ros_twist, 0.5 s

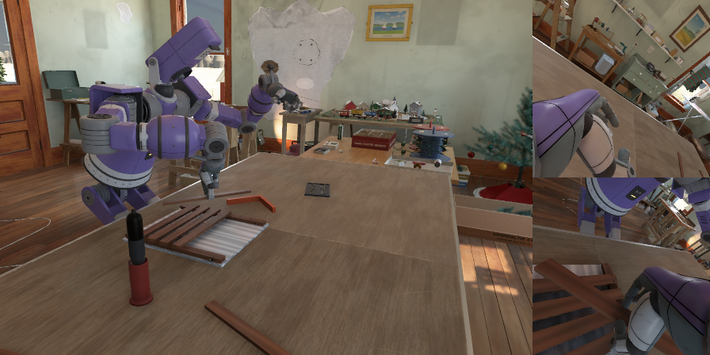R 448 -232 840, 10 -4 -99, -67 74 -10, 11, tips 17 28 107, 18 64 108, 7 45 63, -10 43 56. L 536 163 1092, 17 -92 -34, -94 -26 22, 23, tips 17 -21 106, 17 -73 107, 6 -44 74, -10 -40 66. Base. Camera 1027 -1138 1237, -38 88 -29, 92 40 2

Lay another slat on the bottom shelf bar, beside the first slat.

right_twist: {linear: {x: -0.116, y: -0.061, z: -0.006}, angular: {x: -0.04, y: -0.01, z: 0.68}}
right_gripper: {position: 0.000}
right_thumb: {thumb_x: 0.000, thumb_y: 0.000, thumb_z: 0.000}
right_index: {index_x: 0.000, index_y: 0.000, index_z: 0.000}
right_middle: {middle_x: 0.000, middle_y: 0.000, middle_z: 0.000}
right_ring: {ring_x: 0.000, ring_y: 0.000, ring_z: 0.000}
left_twist: {linear: {x: 0.000, y: 0.000, z: 0.000}, angular: {x: 0.00, y: 0.00, z: 0.00}}
left_gripper: {position: 0.023}
left_thumb: {thumb_x: 0.000, thumb_y: 0.000, thumb_z: 0.000}
left_index: {index_x: 0.000, index_y: 0.000, index_z: 0.000}
left_middle: {middle_x: 0.000, middle_y: 0.000, middle_z: 0.000}
left_ring: {ring_x: 0.000, ring_y: 0.000, ring_z: 0.000}
cmd_vel: {linear: {x: 0.000, y: 0.000}, angular: {z: 0.000}}
